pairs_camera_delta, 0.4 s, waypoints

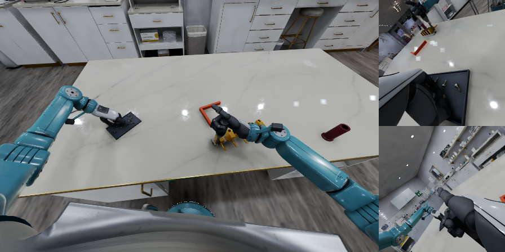R 63 14 420, -91 34 -24, -42 -74 53, 0, tips 67 94 79, 21 33 70, 5 31 68. L -367 1 653, 0 57 82, -100 8 -6, 0, tips 18 -40 105, 19 -55 105, 7 -45 63. Base. Camera 534, 0 -57 -82

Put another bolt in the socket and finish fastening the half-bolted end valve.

R: position x=+0 y=+2 z=+4 rotation rx=-1.1 ry=-0.4 rz=+0.4 thumb thumb_x=-3 thumb_y=+2 thumb_z=+0 index index_x=+0 index_y=+3 index_z=-10 middle middle_x=+1 middle_y=+4 middle_z=-10 | L: position x=-1 y=-4 z=-6 rotation rx=-0.1 ry=-0.2 rz=+0.1 thumb thumb_x=+1 thumb_y=-12 thumb_z=-7 index index_x=+2 index_y=+10 index_z=-4 middle middle_x=+0 middle_y=+1 middle_z=+0 | base forward=+0 left=+0 turn_left=+0.0
